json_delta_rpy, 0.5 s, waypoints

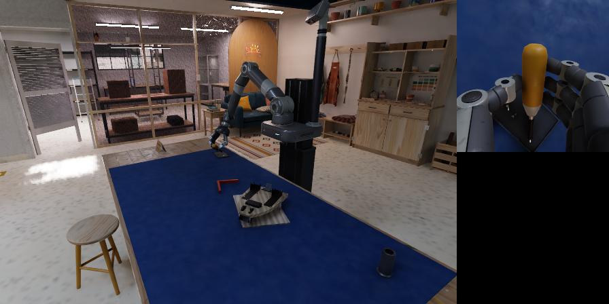R 292 -462 88, 55 18 -81, 54 -83 18, 28, tips 0 -26 175, 30 25 177, 0 25 178, -30 25 178. Base. Camera 1134 1188 690, -47 -82 -33, -86 50 -2

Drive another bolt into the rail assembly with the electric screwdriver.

{"arm": {"position": {"x": -12.3, "y": -15.1, "z": 0.5}, "rotation": {"roll": 0.0, "pitch": -0.1, "yaw": 0.4}, "grip": 0.09, "thumb": {"thumb_x": 0.0, "thumb_y": 23.7, "thumb_z": -9.8}, "index": {"index_x": 0.0, "index_y": -12.4, "index_z": -3.5}, "middle": {"middle_x": 0.0, "middle_y": -12.0, "middle_z": -3.2}, "ring": {"ring_x": 0.0, "ring_y": -11.2, "ring_z": -3.1}}}
